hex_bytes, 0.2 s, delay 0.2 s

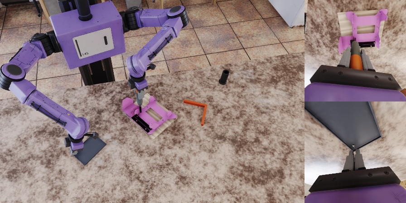R -388 1138 498, -31 94 -14, 42 0 -91, 7. L -65 982 732, 0 100 -1, 51 -1 -86, 30. Base. Camera 1932, 0 82 57, 100 0 0

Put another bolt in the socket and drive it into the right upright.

800800800800800800E897FE7FC7FB800800800FFF800800800
